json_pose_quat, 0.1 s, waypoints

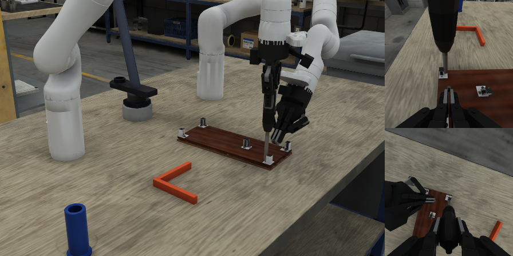R 525 -44 198, 1 0 -100, 32 -95 0, 28. L 516 32 65, -1 -69 -72, -100 -1 2, 2. Camera 1074 -1027 571, -58 72 -38, 77 63 1
{"right": {"position": [0.525, -0.044, 0.198], "rotation": [0.002, -0.987, -0.163, -0.006], "gripper": 0.028}, "left": {"position": [0.516, 0.032, 0.065], "rotation": [0.268, 0.662, -0.652, 0.257], "gripper": 0.002}}

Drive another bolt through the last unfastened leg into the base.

{"right": {"position": [0.524, -0.044, 0.199], "rotation": [0.000, -0.986, -0.165, -0.005], "gripper": 0.000}, "left": {"position": [0.519, 0.022, 0.052], "rotation": [0.266, 0.655, -0.656, 0.264], "gripper": 0.000}}
